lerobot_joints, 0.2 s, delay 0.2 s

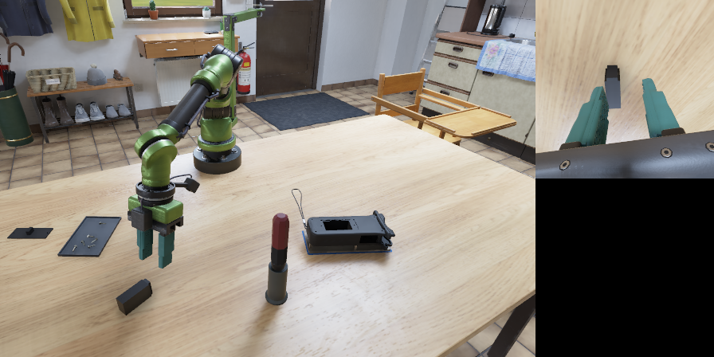R joints 55 50 -39 71 12 66 -12, 113 -563 98, -3 -22 -98, 98 -17 1, 40. Camera 453 -982 584, -22 83 -52, 96 28 3
{"j1.pos": 55.4, "j2.pos": 50.2, "j3.pos": -38.6, "j4.pos": 70.6, "j5.pos": 11.9, "j6.pos": 66.4, "j7.pos": -12.3, "grip.pos": 42}

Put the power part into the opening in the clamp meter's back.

{"j1.pos": 57.7, "j2.pos": 61.3, "j3.pos": -48.2, "j4.pos": 59.3, "j5.pos": 20.1, "j6.pos": 71.1, "j7.pos": -7.5, "grip.pos": 42}
